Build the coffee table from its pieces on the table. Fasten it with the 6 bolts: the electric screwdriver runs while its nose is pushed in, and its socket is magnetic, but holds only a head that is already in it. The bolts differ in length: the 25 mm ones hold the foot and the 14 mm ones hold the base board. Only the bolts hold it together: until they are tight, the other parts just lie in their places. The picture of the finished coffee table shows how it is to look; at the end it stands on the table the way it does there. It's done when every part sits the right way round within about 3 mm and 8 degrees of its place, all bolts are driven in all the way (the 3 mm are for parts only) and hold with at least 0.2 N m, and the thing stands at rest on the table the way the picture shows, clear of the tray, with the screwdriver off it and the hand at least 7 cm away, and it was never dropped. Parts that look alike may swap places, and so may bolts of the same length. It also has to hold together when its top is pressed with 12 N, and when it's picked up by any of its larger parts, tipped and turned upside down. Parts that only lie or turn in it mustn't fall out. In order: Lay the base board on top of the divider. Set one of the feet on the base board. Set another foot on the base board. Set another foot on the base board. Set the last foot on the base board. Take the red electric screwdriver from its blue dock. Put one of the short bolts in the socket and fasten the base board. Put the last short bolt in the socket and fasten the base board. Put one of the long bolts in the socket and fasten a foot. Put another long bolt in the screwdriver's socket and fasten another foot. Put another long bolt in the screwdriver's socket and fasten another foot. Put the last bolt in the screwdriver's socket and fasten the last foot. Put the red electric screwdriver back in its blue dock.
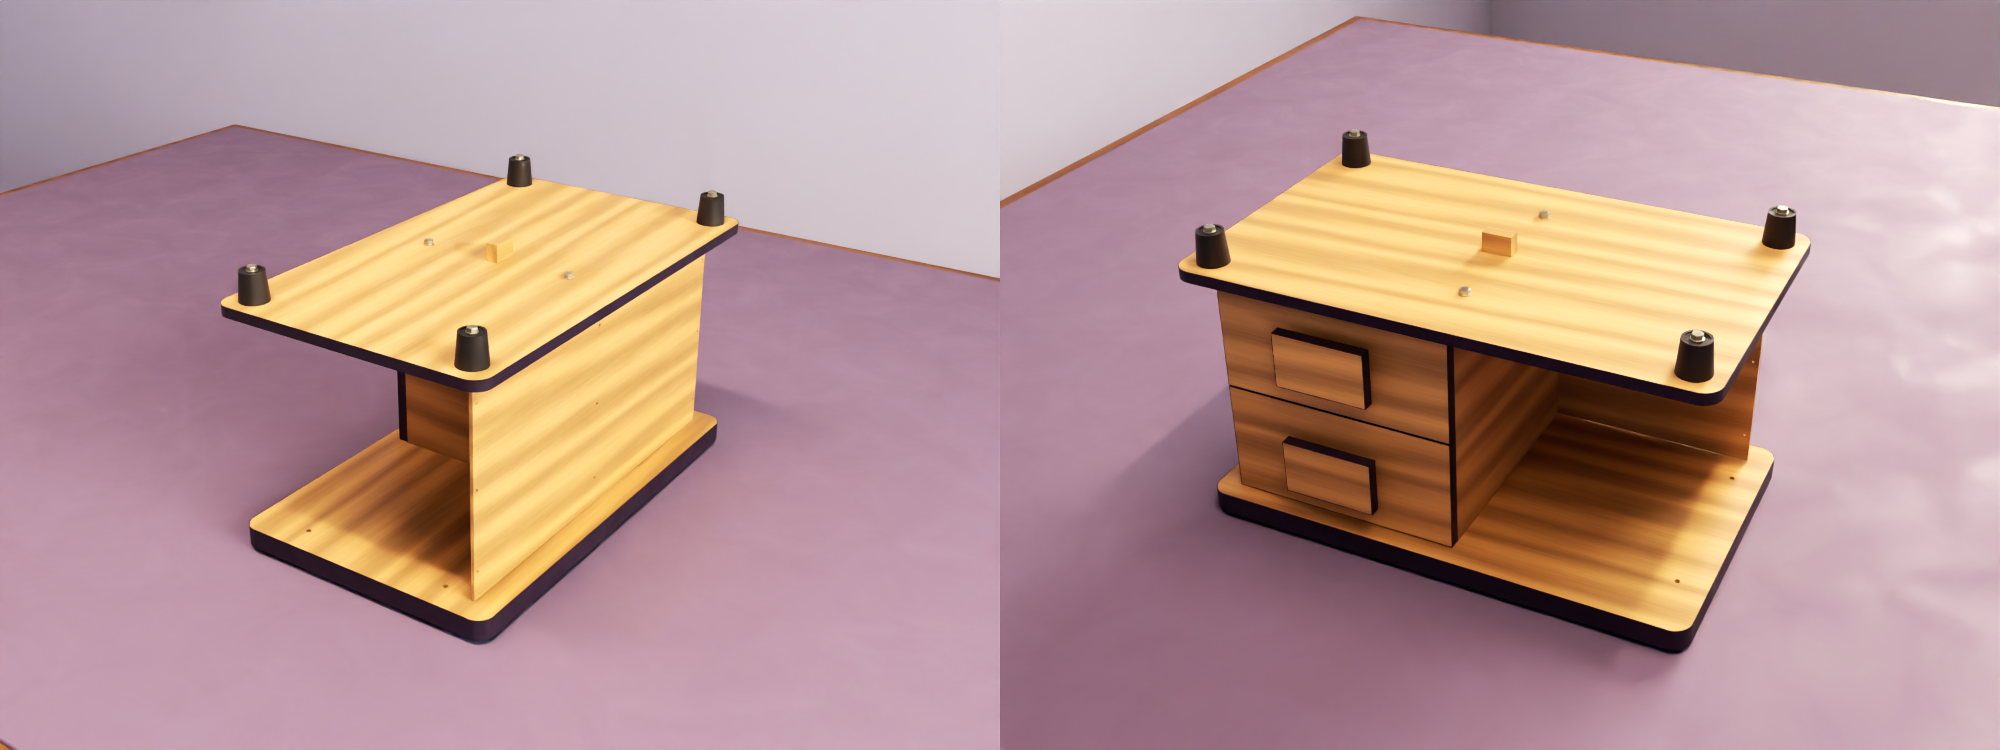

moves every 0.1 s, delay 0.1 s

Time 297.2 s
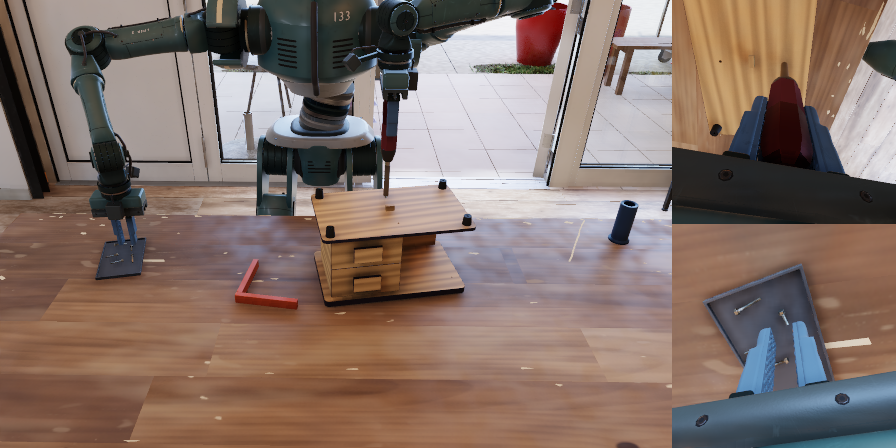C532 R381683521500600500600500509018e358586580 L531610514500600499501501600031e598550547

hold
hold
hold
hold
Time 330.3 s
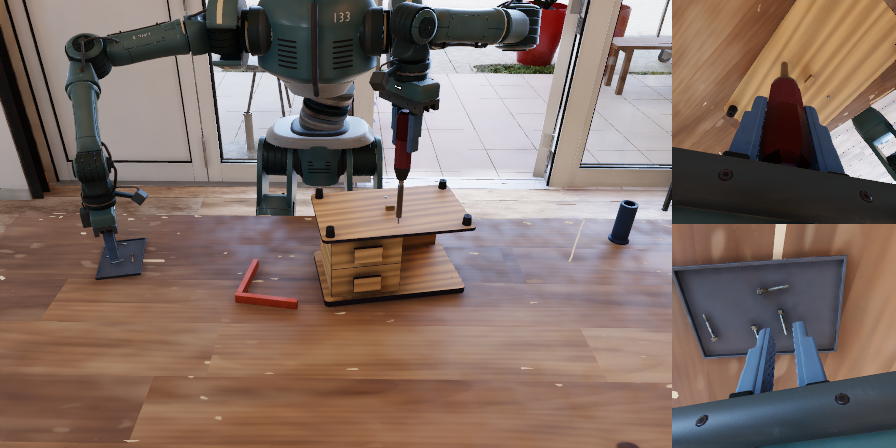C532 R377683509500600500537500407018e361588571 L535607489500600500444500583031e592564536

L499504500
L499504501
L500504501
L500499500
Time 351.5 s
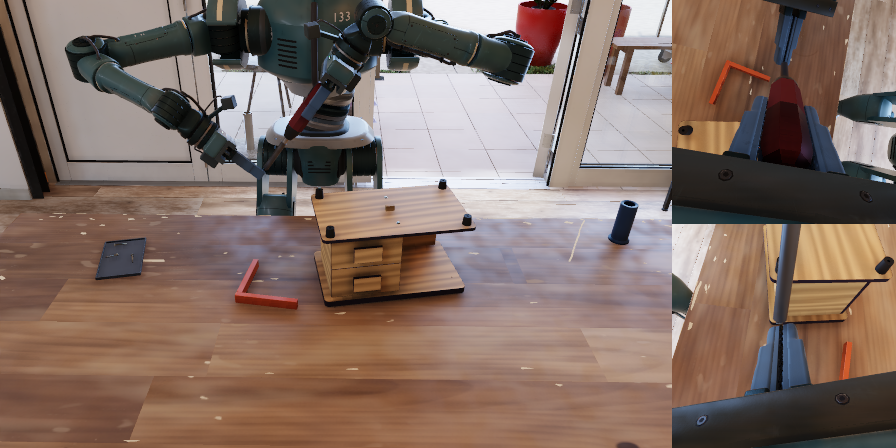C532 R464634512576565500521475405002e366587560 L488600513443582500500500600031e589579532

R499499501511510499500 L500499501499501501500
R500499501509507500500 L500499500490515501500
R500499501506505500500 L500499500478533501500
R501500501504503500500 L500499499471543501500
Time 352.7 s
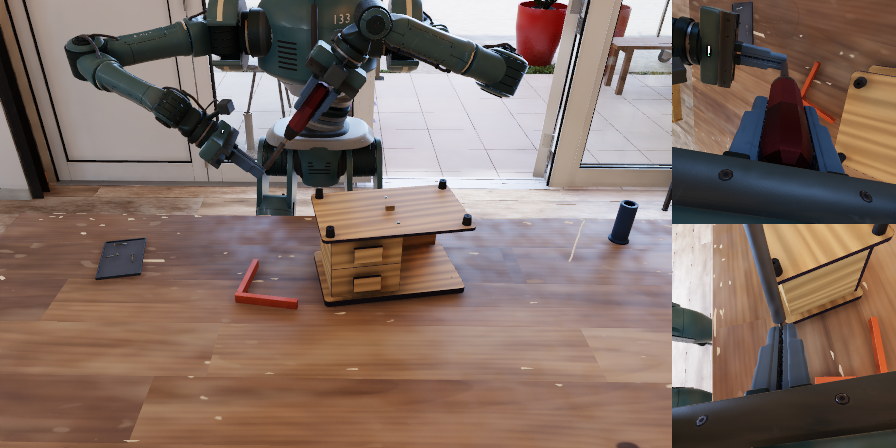C532 R464634514576564499499500400001e365586562 L487600513442582500582558497031e586585531

L501498500
hold
hold
hold
hold
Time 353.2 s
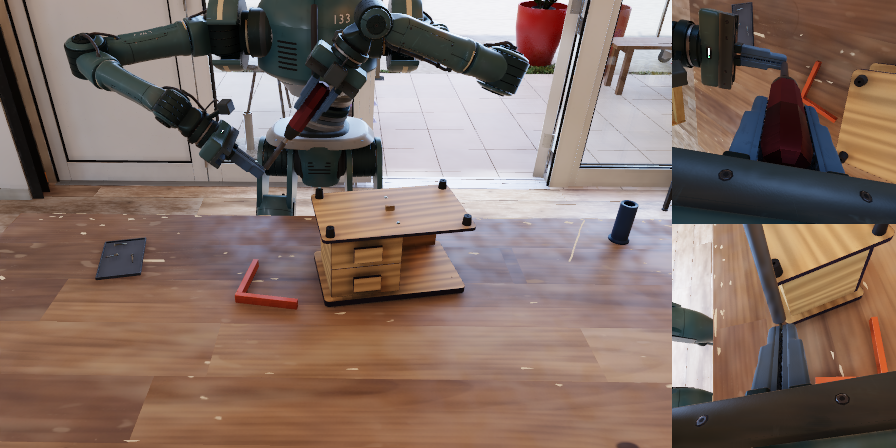C532 R464634514576564499499500400001e365585561 L488600513442582500581558497031e587584531

hold
hold
hold
R500501500500500500517
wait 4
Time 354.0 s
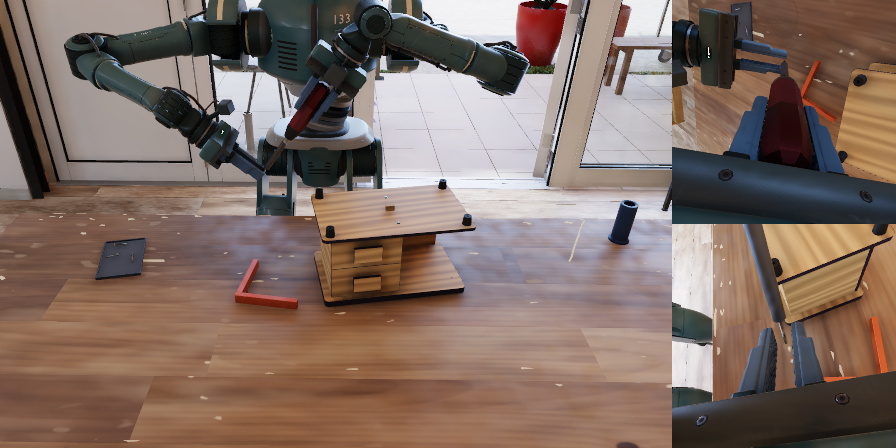C532 R464634514576564499499500400018e365586561 L488600513443582500582557497031e586584531

hold
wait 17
L503495500505493500500
L508486501515479500500
L513480501522468500500
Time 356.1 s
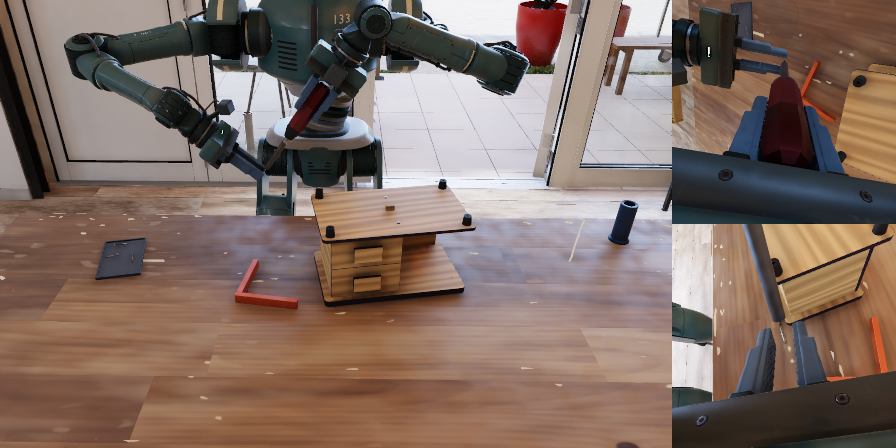C532 R464634514576564499499500400018e365586561 L488599513443582500582557501031e587583531

R500499501 L515480500525464499500
L514482501523463492500
L511485503521462481500
R496501500500499501500 L507490506518460473500
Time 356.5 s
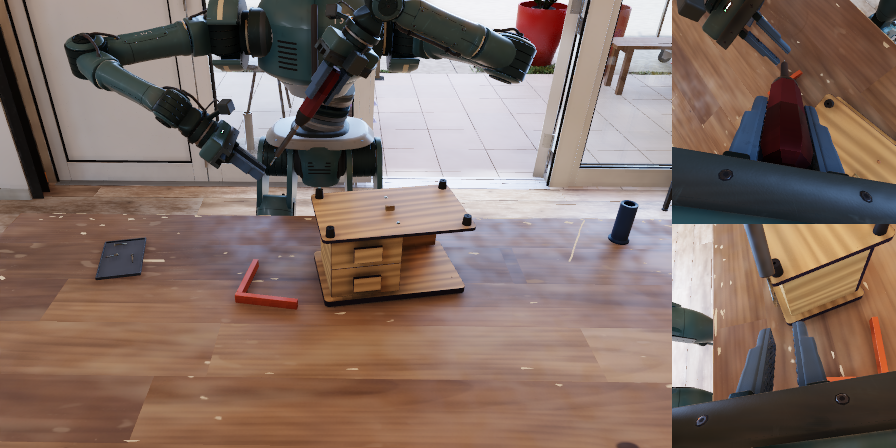C532 R464634514576565499499500400018e365586561 L494592513446584500569544558031e589576532

R489502500500499503500 L505495506514459469500
R477503500500498506500 L504501506509458471500e463458495
R464505500500496510500 L503507505505456477500
R454507500500494513500 L502512503502465485500
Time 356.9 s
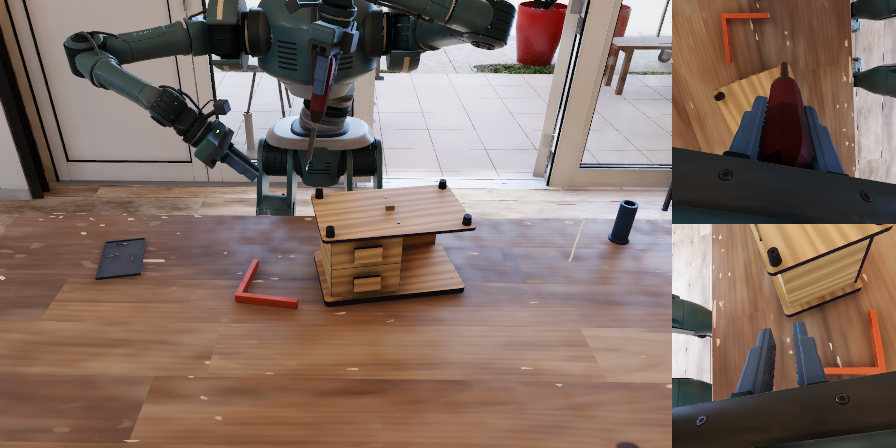C532 R459635514573568501501500400018e364585563 L496590515486599500531505595031e575558529

R452508500499494514500 L501514500501483493500
R452510501499494514500 L500513499
R451514502499494514500 L500509500
R452519502499494513500 L500504501
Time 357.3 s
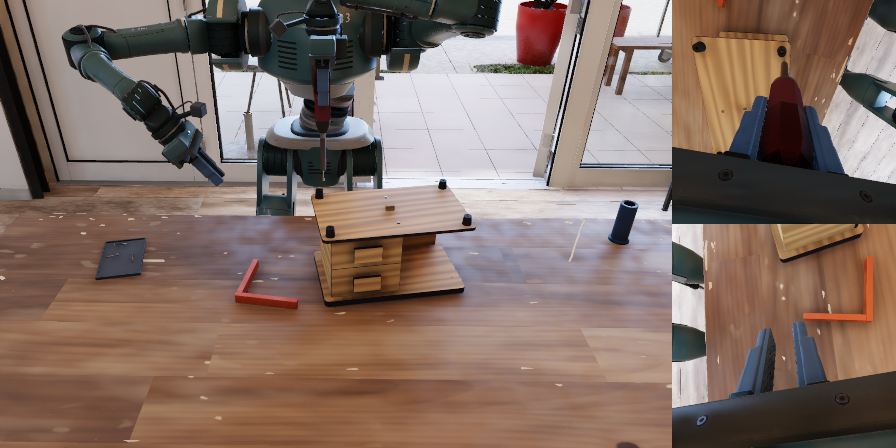C532 R439638514559581505509499400018e361583569 L497595516501600500501500600031e569555528

R453522502499494513500
R453524503498494513500
R452524503498494513500
R452524502497495513500
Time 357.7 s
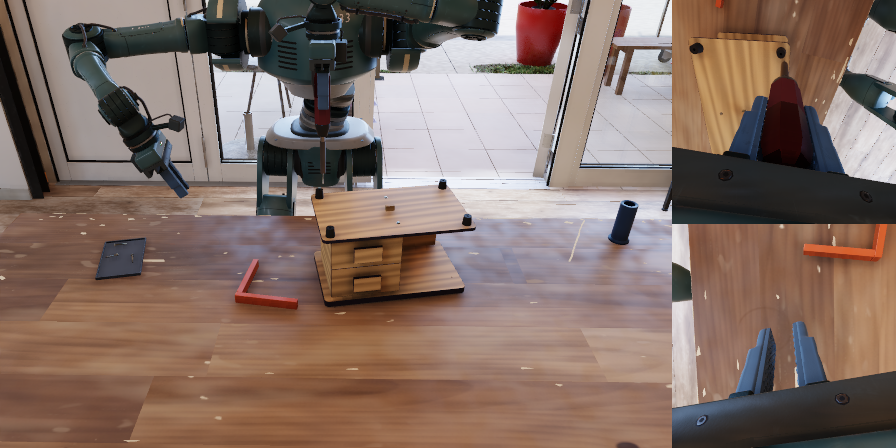C532 R419647514542590508518500402018e359583574 L497597516500600500501500600031e570556528

R454525501497495513500
R455526501497495513500
R454525500497494513500
R453525500496494513500e499499505
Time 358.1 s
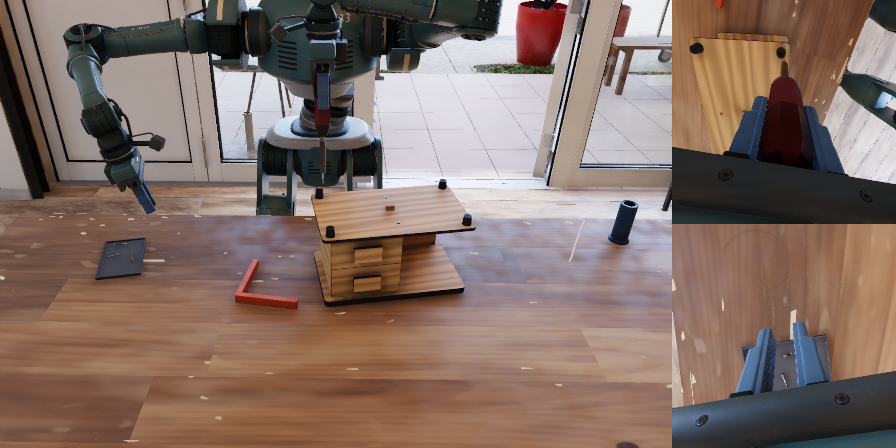C532 R399657515524597506526500403018e358584578 L497597516500600500501500600031e570556528

R453525500496495512500
R457526500496495511500
R464527501497495510500
R474528501498497508500
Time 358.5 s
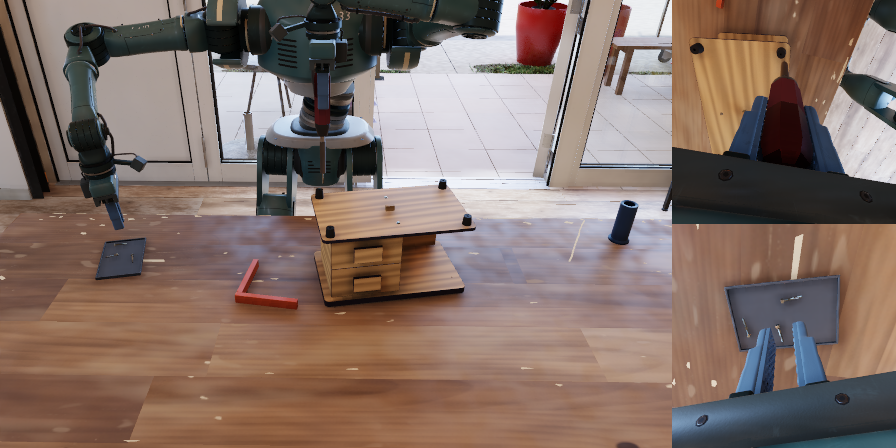C532 R379668515507600502534500406018e358585580 L497597516500600500501500600031e570555528

R486530502
R495527502499500501500
R499519502
R500510501
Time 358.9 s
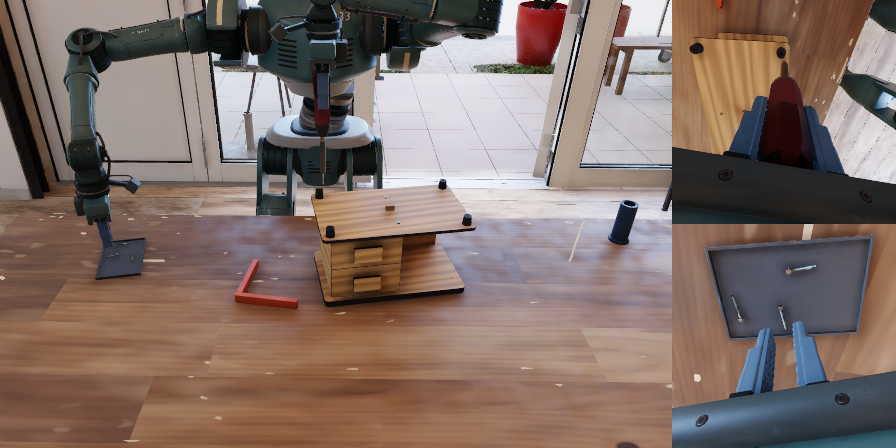C532 R372680515500600501536501407018e358587578 L497597516500600500501500600031e570555528

hold
hold
hold
hold
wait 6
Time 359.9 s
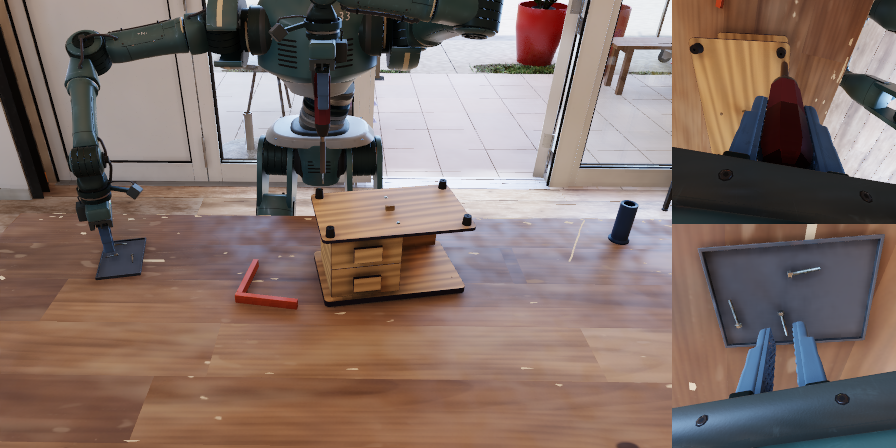C532 R372683516500600500536500407018e359588578 L497597516500600500501500600031e570555528

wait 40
L499499499
L497499498
L496500496
L495502495
L495503496
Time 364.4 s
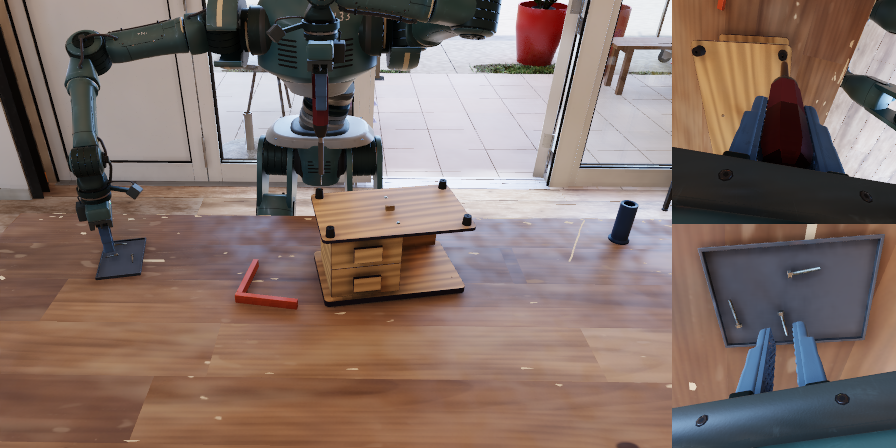C532 R372683516500600500536500407018e359588578 L496597515500600500501500600031e569555527

L497503498
L499502499
hold
hold
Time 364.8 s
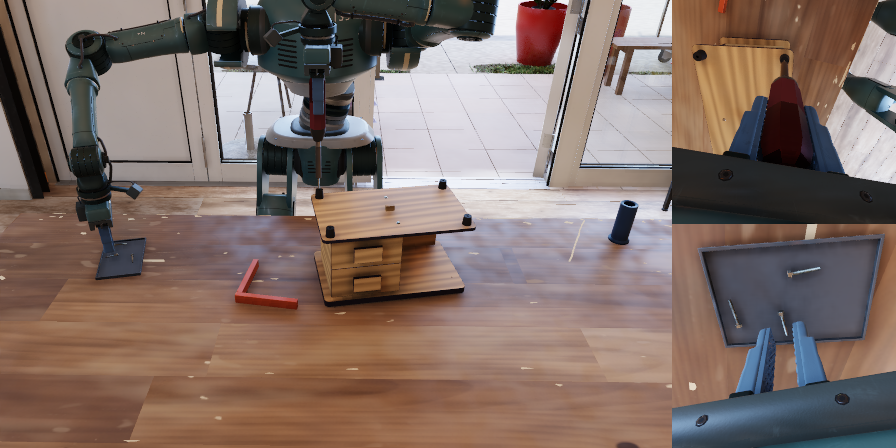C532 R372683516500600500536500407018e359588578 L494599514500600500501500600031e568556527

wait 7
L500500501
L500502501
L500504500
L500505500
L500505500
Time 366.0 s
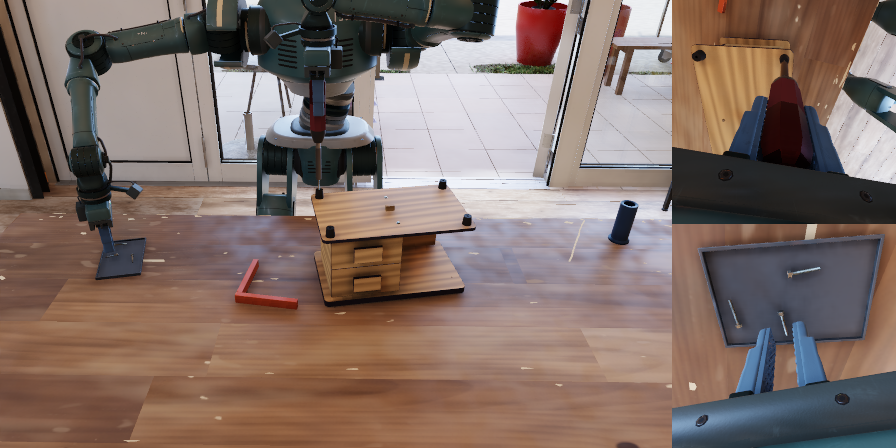C532 R372683516500600500536500407018e359588578 L495600514500600500501500600031e568557526

L500504500
L500504500
L499504501
L499504501
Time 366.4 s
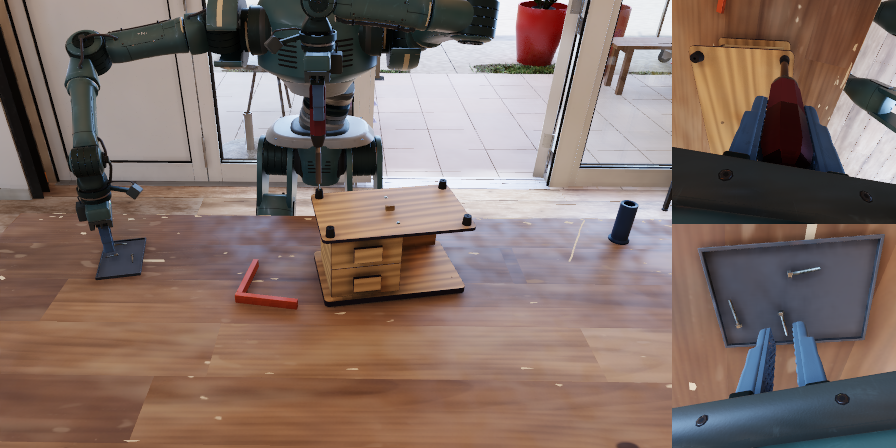C532 R372683516500600500536500407018e359588578 L494602514500600500501500600031e568558526

L499504500
L500504500
L501504500
L500499500
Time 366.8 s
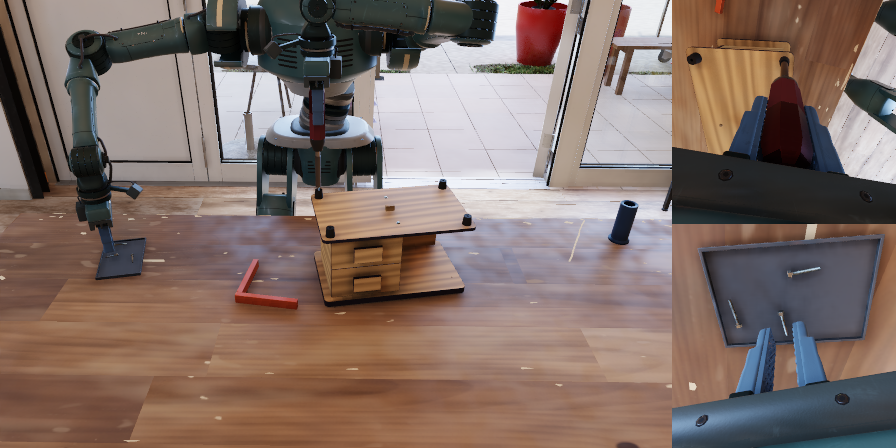C532 R372683515500600500536500407018e359588578 L494604514500600500501500600031e568559526

hold
hold
hold
hold
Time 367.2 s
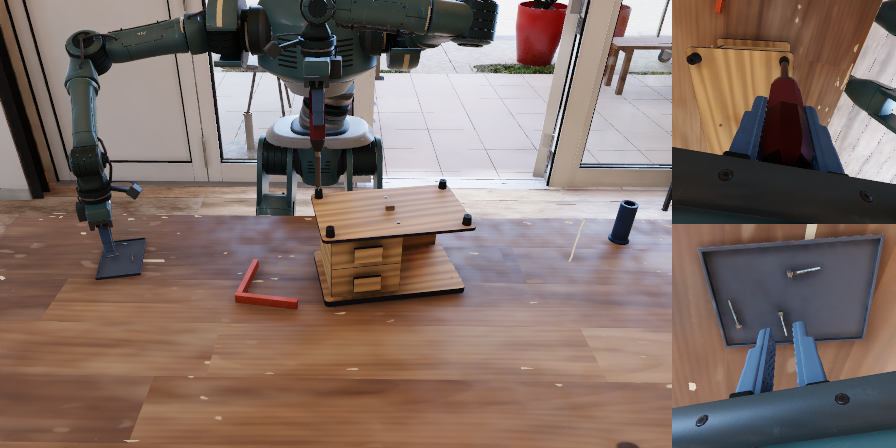C532 R372683516500600500536500407018e359588578 L494604514500600500501500600031e568559526

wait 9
L500500500
hold
L500501499
hold
L501501499
L501500499
L502500500
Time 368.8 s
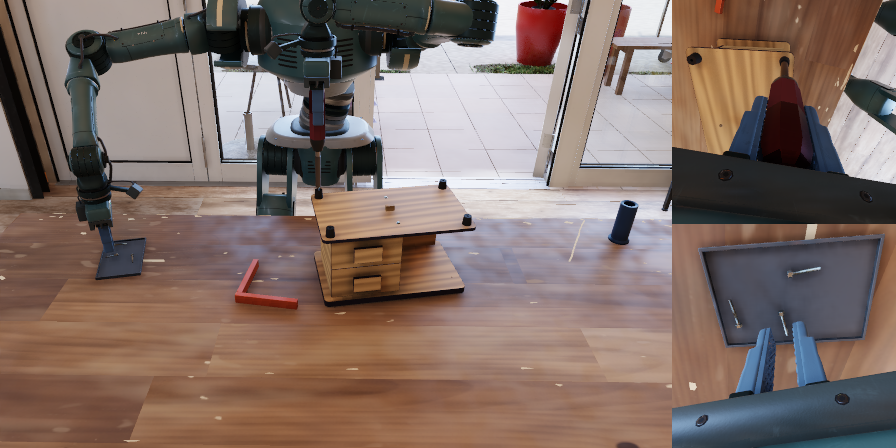C532 R372683516500600500536500407018e359588578 L494604514500600500501500600031e568559526

L501500501
hold
L500500502
L499500502
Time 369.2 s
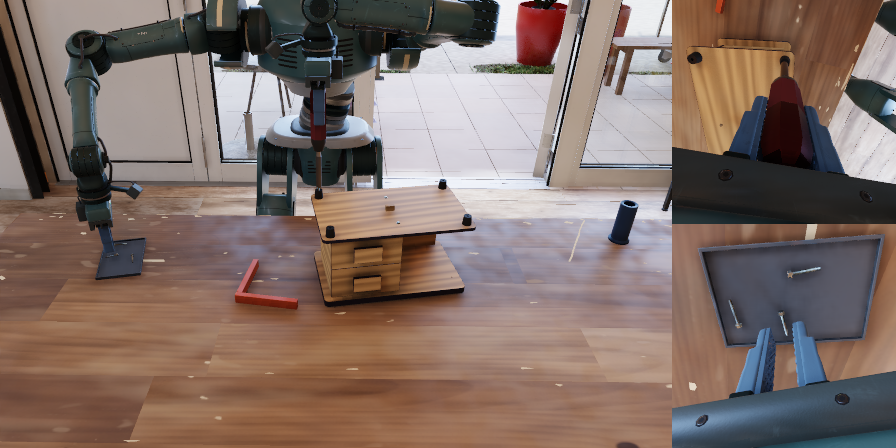C532 R372683516500600500536500407018e359588578 L495604514500600499501501600031e568559526

hold
L498499500
L499500499
hold
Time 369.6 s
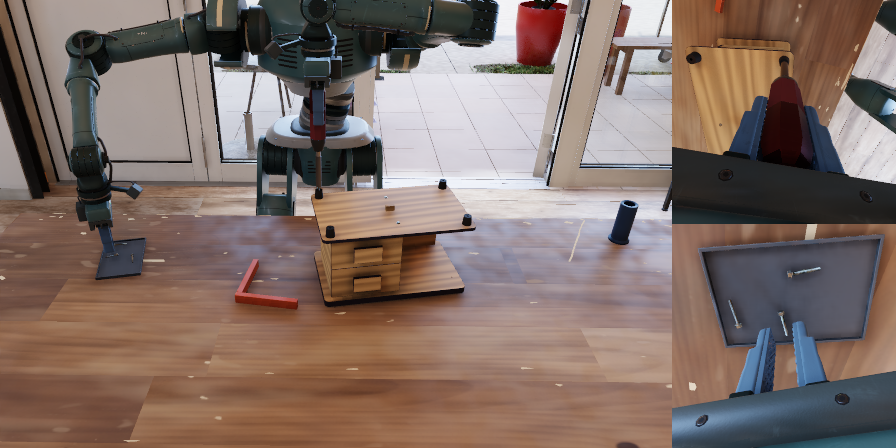C532 R372683516500600500536500407018e359588578 L494604514501600499501501600031e568559526

L501500499
hold
hold
hold
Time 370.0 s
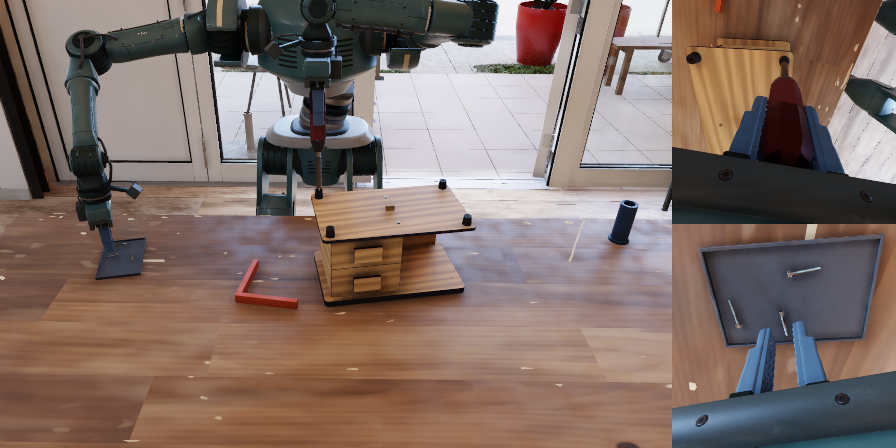C532 R372683516500600500536500407018e359588578 L494604514500600500501500600031e568559526

hold
Le498517495
hold
hold
hold
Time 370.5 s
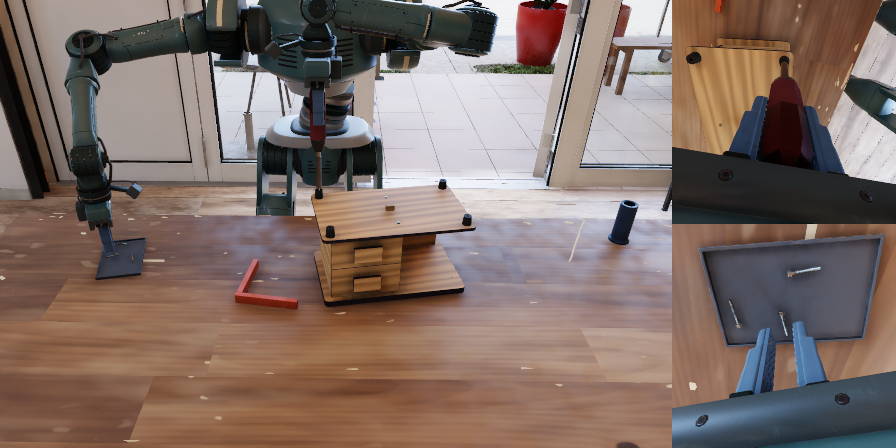C532 R372683515500600500536500407018e359588578 L494604514500600500501500600031e568563524

L500502500
L500504500
L500505500
L500504500
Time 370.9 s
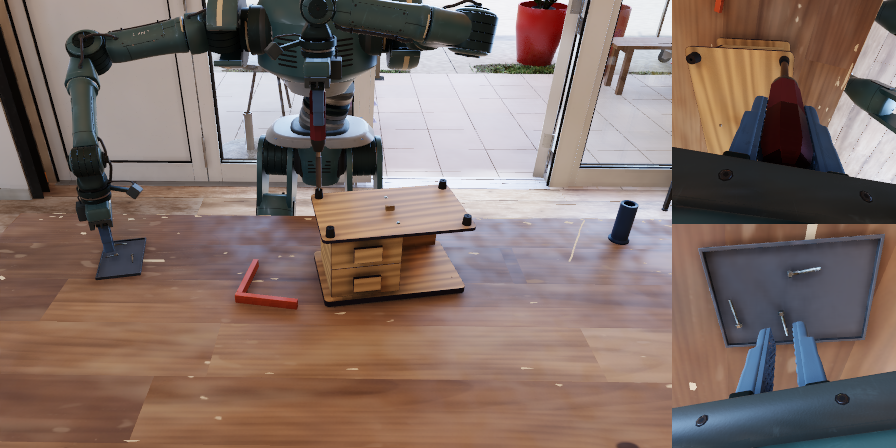C532 R372683516500600500536500407018e359588578 L494605514500600500501500600031e568563524

L500504500
L500505500
L500505500
L500505500
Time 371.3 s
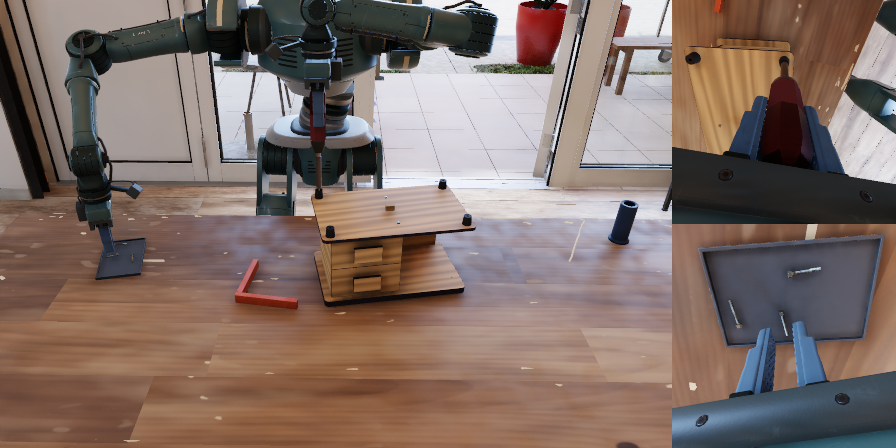C532 R372683516500600500536500407018e359588578 L494605514500600500501500600031e568564524

hold
L500505500
hold
L500505500
